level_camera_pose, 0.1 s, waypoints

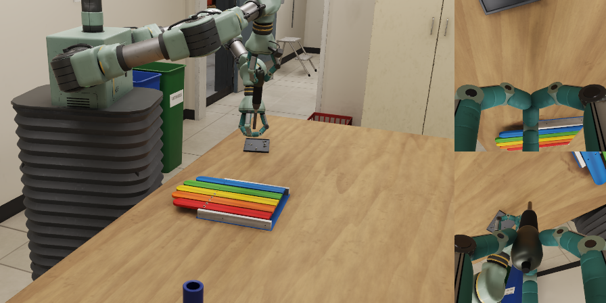R 104 333 1621, -3 97 22, -100 -2 -5, 28, tips 0 -25 144, 18 9 143, -18 10 143. L 99 581 1763, 0 95 -31, 98 6 18, 0, tips 0 9 128, 6 -3 127, -6 -3 127. Base. Camera 1421, 1 34 94, 100 -2 0
R526583655497597522400498495028t500500500i500500500m500500500 L525645691500595469598506518000t500500500i500500500m500500500 B500500500

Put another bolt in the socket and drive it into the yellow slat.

R526583655497597523400498496014t499516493i488492494m517487490 L531655710509598484588500547012t500505505i506496506m494496506 B500501500
